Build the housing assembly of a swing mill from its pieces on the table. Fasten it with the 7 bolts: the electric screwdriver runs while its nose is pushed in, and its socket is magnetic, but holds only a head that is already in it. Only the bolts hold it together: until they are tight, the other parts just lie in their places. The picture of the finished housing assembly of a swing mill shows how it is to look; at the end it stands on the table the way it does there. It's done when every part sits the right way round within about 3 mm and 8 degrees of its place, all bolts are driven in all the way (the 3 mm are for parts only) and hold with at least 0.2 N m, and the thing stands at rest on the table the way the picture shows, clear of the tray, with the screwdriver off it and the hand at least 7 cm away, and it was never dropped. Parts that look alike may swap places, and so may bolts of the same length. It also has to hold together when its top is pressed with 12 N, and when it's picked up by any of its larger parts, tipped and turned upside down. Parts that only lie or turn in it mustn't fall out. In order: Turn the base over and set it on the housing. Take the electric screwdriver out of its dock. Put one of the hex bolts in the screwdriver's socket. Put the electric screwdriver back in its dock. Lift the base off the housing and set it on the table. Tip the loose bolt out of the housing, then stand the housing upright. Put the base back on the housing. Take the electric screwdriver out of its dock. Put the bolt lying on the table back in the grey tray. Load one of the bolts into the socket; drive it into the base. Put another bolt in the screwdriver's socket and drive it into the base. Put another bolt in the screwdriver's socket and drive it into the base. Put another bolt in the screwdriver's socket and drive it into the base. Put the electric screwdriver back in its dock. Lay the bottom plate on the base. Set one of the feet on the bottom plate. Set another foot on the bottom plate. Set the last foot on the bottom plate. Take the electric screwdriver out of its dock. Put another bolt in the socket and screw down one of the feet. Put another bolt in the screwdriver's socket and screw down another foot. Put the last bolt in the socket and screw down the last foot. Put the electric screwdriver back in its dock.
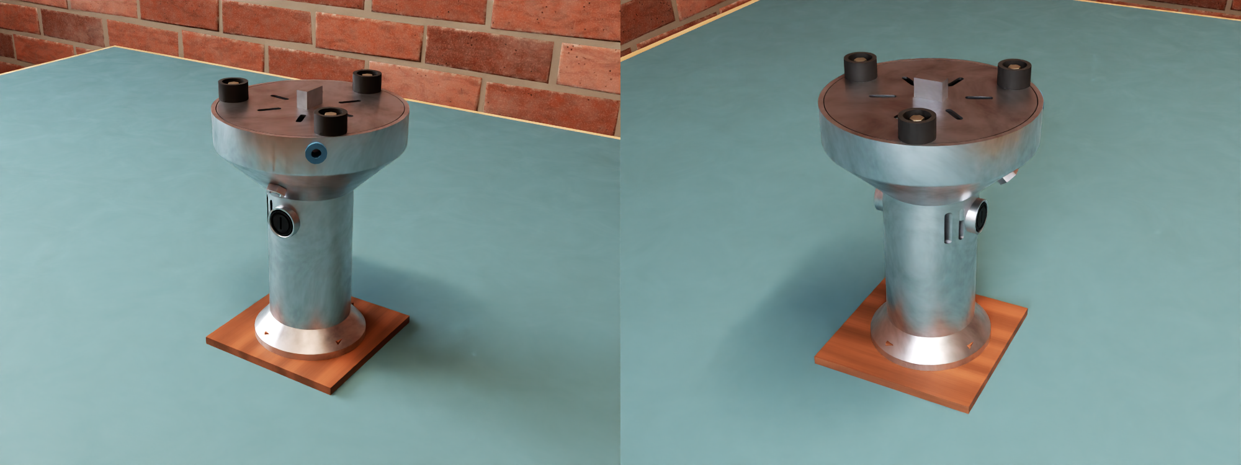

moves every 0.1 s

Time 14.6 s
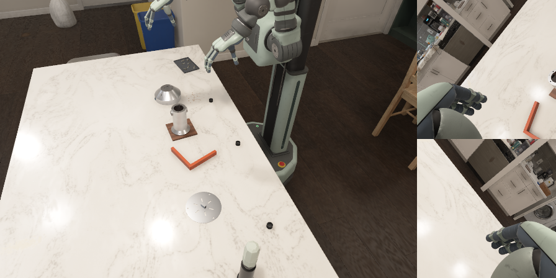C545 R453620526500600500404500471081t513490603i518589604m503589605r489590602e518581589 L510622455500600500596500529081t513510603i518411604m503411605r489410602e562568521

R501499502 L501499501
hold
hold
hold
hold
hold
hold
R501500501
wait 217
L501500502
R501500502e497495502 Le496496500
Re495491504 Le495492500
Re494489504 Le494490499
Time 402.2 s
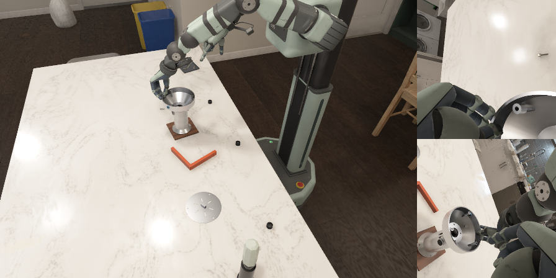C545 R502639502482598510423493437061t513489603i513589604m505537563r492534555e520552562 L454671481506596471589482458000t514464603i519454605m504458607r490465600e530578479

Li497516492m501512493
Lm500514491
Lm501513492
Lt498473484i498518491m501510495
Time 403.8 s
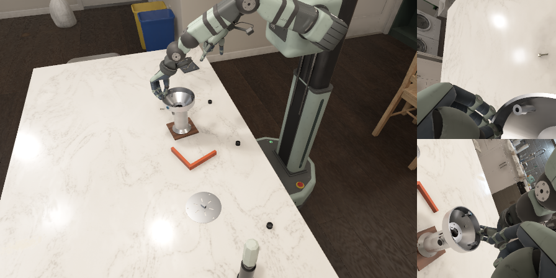C545 R502639502482598510423493437061t513489603i513589604m505537563r492534555e520552562 L454671481506596471589482458000t514464603i520454605m504458607r490465601e530578479

Li496515493m501513492
Li497517492m500514492
Lt498473484i499521489m501511494
Li498521489m501507496
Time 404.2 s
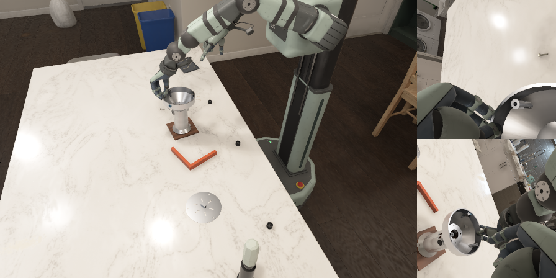C545 R502639502482598510423493437061t513489603i513589604m505537563r492534555e520552562 L454671481506596471589482459000t514463603i519454605m503460606r490466600e530578479

Li497518491
Lm501507496
hold
Li497516492
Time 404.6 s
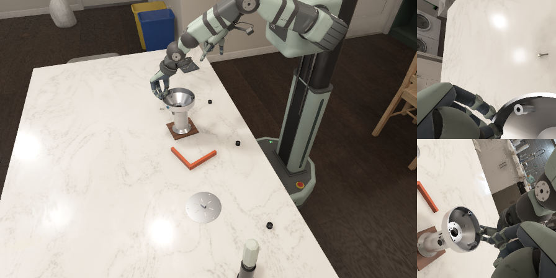C545 R502639502482598510423493437061t513489603i513589604m505537563r492534555e520552562 L454671481506596471589482458000t514464603i520454605m501459606r490466600e530578479

Lt498472483i496515493m502505497
Li497517491
Li499521489
Li497516492m502508496r501501500
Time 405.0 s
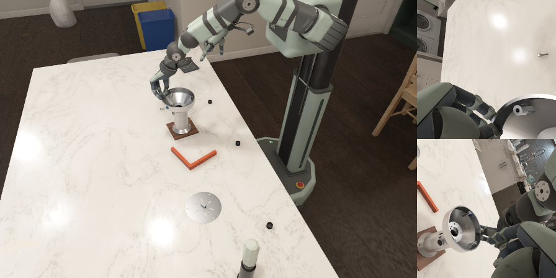C545 R502639502482598510423493437061t513489603i513589604m505537563r492534555e520552562 L454671481506596471589482458000t514463603i519454605m502458606r490465601e530578479

Li497516492m502509495r501502499
Lt499473484i498519490
Li501523488m502508496
Li499521489m502509496r500499500
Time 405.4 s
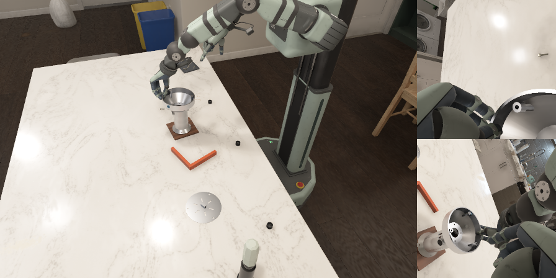C545 R502639502482598510423493437061t513489603i513589604m505537563r492534555e520552562 L454671481506596471589482458000t514463603i518454605m503458606r490465601e530578479

Li498518491m502509495
Li498518491m501511494r500501500
Lm500515490r500502499
Lt499473483m499518488
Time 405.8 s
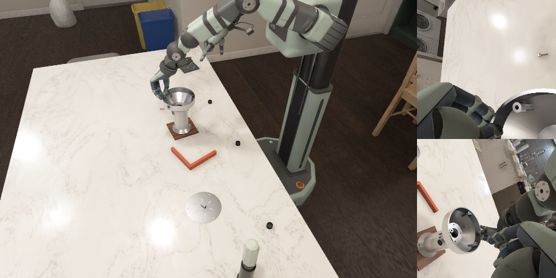C545 R502639502482598510423493437061t513489603i513589604m505537563r492534555e520552562 L454671481506596471589482458000t514464603i519454605m504459606r490466600e530578479

Lm500515490
Lt499472483m501511494
Lm501508495
L502493500m501508496
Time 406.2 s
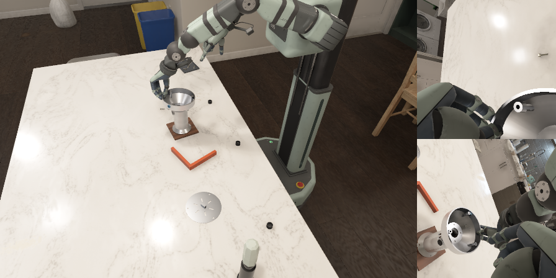C545 R502639502482598510423493437061t513489603i513589604m505537563r492534555e520552562 L454671481506596471589482458000t514464603i518454605m503459606r490466600e530578479

L502485499
L505481494m502507496r501500500
L511481488500500499500m502505497
L517486481m502507496
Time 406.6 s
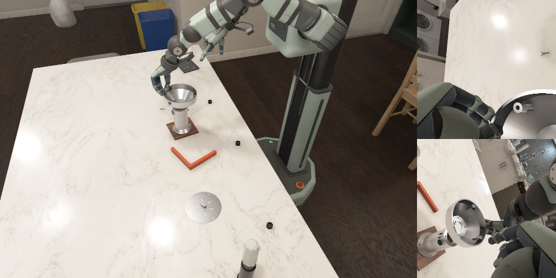C545 R502639502482598510423493437061t513489603i513589604m505537563r492534555e520552562 L457664477506596471589482458000t514464603i519454605m503458606r491465600e533573477

L522493476501500499500t500472483i498517491m501512493
L524498473m501511494
L524500472i498518491
L523502474500500498500i499519490m501509495
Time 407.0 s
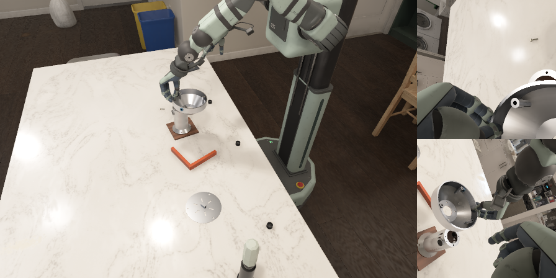C545 R502639502482598510423493437061t513489603i513589604m505537563r492534555e520552562 L465663467507596472589482458000t514464603i517454605m504460606r491466600e538566470

L522504476i499520490m501511494
L523506475i499519490m501512493e508498479
L524508476501500499500i498519491m501511493
L524508475m501507496
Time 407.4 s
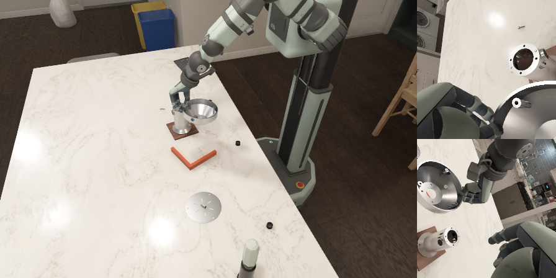C545 R502639502482598510423493437061t513489603i513589604m505537563r492534555e520552563 L477667454508596473589481458000t515464603i518453605m502461605r491466600e542564461

L524509474500500499500i499519490m501504498
L523510475i498518491m502503499
L522511476500500498500
L522511477i498519490m502506496
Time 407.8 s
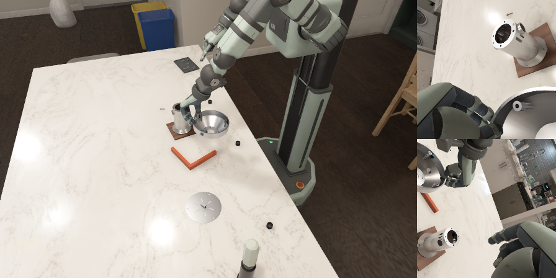C545 R502639502482598510423493437061t513489603i513589604m505537563r492534555e520552563 L485672444509596473589480458000t514463603i518454605m503459606r491466600e545564453

L522511478501500499500m501510494
L523513478m501511493
L522516477i497516492m501512493
L520517478500500499500i497515493m500514491
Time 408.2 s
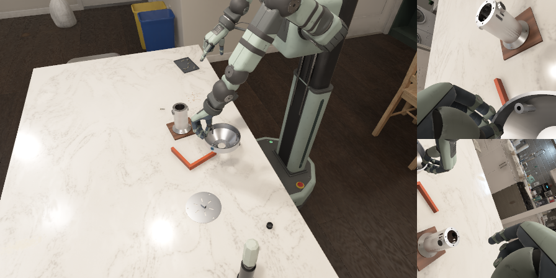C545 R502639502482598510423493437061t513489603i513589604m505537563r492534555e520552563 L496679432510596474588480458000t515464603i520454605m503459606r491466600e548568444

L518517478m501511494r499500500
L518518478500500499500m501508496
L520519478i498518491
L520520480500500499500i498520490m502505498r500501500
